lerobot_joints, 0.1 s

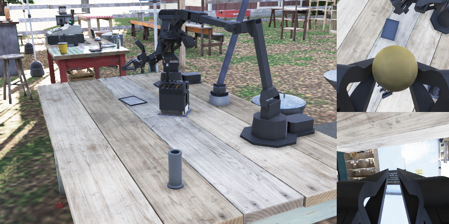R joints 55 -1 133 -93 61 -49, 411 -282 170, 94 -18 -29, 20 98 3, 15. L joints 67 15 65 0 69 -1, 273 -22 273, 20 -46 -87, -93 -38 -1, 35. Camera 897 1484 525, -36 -88 -31, -92 39 -2
{"right_j1.pos": 54.6, "right_j2.pos": -1.4, "right_j3.pos": 133.4, "right_j4.pos": -93.3, "right_j5.pos": 60.8, "right_j6.pos": -49.1, "right_grip.pos": 22, "left_j1.pos": 66.6, "left_j2.pos": 15.5, "left_j3.pos": 65.3, "left_j4.pos": -0.1, "left_j5.pos": 69.2, "left_j6.pos": -1.3, "left_grip.pos": 54}

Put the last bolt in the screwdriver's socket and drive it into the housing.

{"right_j1.pos": 54.6, "right_j2.pos": -1.4, "right_j3.pos": 133.4, "right_j4.pos": -93.3, "right_j5.pos": 60.8, "right_j6.pos": -49.1, "right_grip.pos": 22, "left_j1.pos": 66.6, "left_j2.pos": 15.5, "left_j3.pos": 65.4, "left_j4.pos": -0.1, "left_j5.pos": 69.2, "left_j6.pos": -1.3, "left_grip.pos": 38}
